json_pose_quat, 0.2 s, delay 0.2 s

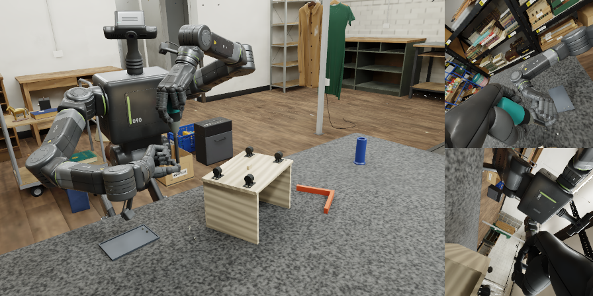R 505 -81 216, 9 98 -16, -99 11 8, 0, tips 19 39 107, 19 51 108, 6 45 63, -10 43 56, -22 42 51. L 508 -90 358, 0 0 -100, -40 92 0, 29, tips 15 -23 124, 24 -67 125, 7 -67 125, -10 -43 56, -22 -41 51. Base. Camera 1324 -484 600, -78 52 -35, 57 82 -4
{"right": {"position": [0.505, -0.081, 0.216], "rotation": [0.462, -0.489, 0.582, 0.456], "gripper": 0.000, "thumb": [0.019, 0.039, 0.107], "index": [0.019, 0.051, 0.108], "middle": [0.006, 0.045, 0.063], "ring": [-0.010, 0.043, 0.056], "little": [-0.022, 0.042, 0.051]}, "left": {"position": [0.508, -0.090, 0.358], "rotation": [0.001, -0.202, 0.979, 0.000], "gripper": 0.029, "thumb": [0.015, -0.023, 0.124], "index": [0.024, -0.067, 0.125], "middle": [0.007, -0.067, 0.125], "ring": [-0.010, -0.043, 0.056], "little": [-0.022, -0.041, 0.051]}, "base": [0.000, 0.000, 0.000]}

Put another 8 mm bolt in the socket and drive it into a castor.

{"right": {"position": [0.505, -0.081, 0.215], "rotation": [0.461, -0.489, 0.583, 0.456], "thumb": [0.020, 0.054, 0.098], "index": [0.023, 0.037, 0.098], "little": [-0.021, 0.042, 0.051]}, "left": {"position": [0.508, -0.090, 0.364], "rotation": [0.001, -0.202, 0.979, -0.002], "gripper": 0.014, "thumb": [0.019, -0.050, 0.116], "index": [0.022, -0.053, 0.121], "middle": [0.007, -0.055, 0.120], "ring": [-0.011, -0.043, 0.056], "little": [-0.021, -0.041, 0.051]}}
